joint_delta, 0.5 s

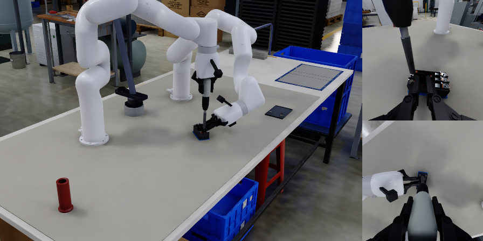R joints 19 1 20 113 -2 65 69, 437 -29 245, 3 -1 -100, -48 -88 0, 36. L joints -11 44 28 112 52 68 -145, 440 19 55, -47 -82 -33, -87 50 -1, 13. Camera 1234 -1352 788, -52 75 -41, 82 58 2

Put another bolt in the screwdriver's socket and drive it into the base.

R500503500504499493500464 L501500498501499498501500
